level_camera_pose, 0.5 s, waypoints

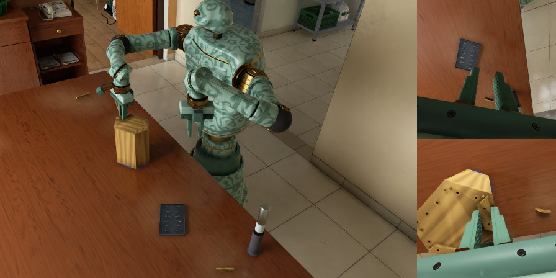R -276 925 1291, -1 100 0, -61 -1 79, 16. L 23 791 1030, 0 100 0, 99 0 13, 24. Base. Camera 1133, 6 62 78, 100 -9 0
R431731573499600500439499579016 L506698508500600500599500513024 B500500500

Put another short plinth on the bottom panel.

R431732573499600500439499579031 L506698508500600501599500514024
